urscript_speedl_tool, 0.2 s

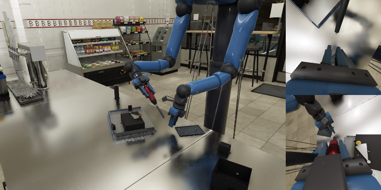R 33 397 1085, 55 64 -54, -81 23 -54, 37. L 156 550 990, -21 96 18, 64 0 76, 16. Base. Camera 597, -1 35 94, 100 3 0

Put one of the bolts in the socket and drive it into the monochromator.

speedl(in_tool([0.060, 0.038, -0.021, -0.25, -0.61, 0.70]), a=5) # right
rq_move(254) # right
speedl(in_tool([-0.028, 0.028, -0.013, 0.00, -0.20, -0.35]), a=5) # left
rq_move(229) # left
set_base([0.000, 0.000, 0.00])
